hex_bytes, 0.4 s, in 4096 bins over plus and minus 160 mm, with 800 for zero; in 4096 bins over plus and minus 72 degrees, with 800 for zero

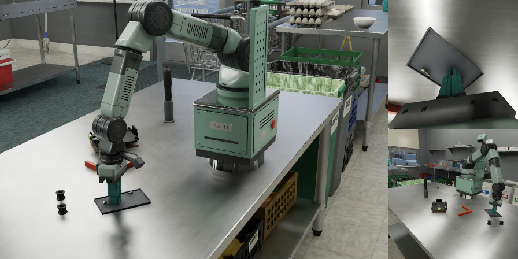R -243 697 1301, 0 100 0, -25 0 -97, 4. Camera 713, -1 35 94, 100 2 0

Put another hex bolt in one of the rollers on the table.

8917DD7AD800800800F40
